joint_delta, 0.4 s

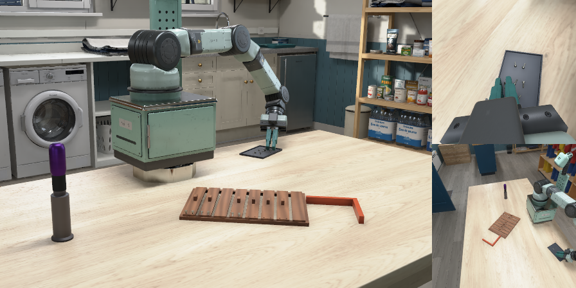R joints -104 82 -9 57 -12 82 156, -2 452 785, 46 -54 -71, -76 -64 0, 10. Camera 1345 -840 1243, -77 59 -24, 61 79 1

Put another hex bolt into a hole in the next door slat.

R500509500490501500501500
